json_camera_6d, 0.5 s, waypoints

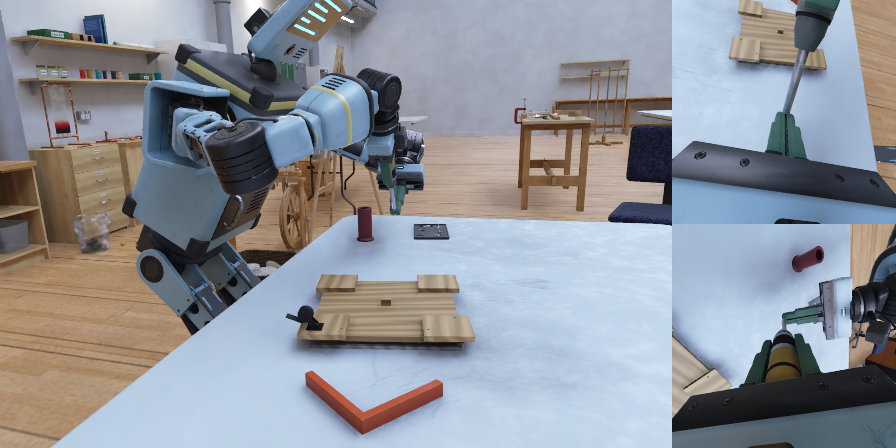R 116 -111 1100, 18 68 71, 23 -73 65, 30. L 141 -36 1191, -20 82 -53, -95 -4 30, 1. Base. Camera 385, -4 -97 -24
{"right": {"position": [0.116, -0.111, 1.100], "rotation": [-0.955, -0.044, 0.293, 0.232, -0.728, 0.646], "gripper": 0.030}, "left": {"position": [0.141, -0.036, 1.191], "rotation": [-0.225, -0.569, -0.791, -0.953, -0.038, 0.299], "gripper": 0.001}, "base": [0.000, 0.000, 0.000]}

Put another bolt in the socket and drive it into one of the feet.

{"right": {"position": [0.117, -0.107, 1.105], "rotation": [-0.955, -0.046, 0.293, 0.232, -0.729, 0.644], "gripper": 0.000}, "left": {"position": [0.139, -0.040, 1.188], "rotation": [-0.226, -0.581, -0.782, -0.953, -0.035, 0.301], "gripper": 0.000}, "base": [0.000, 0.000, 0.000]}
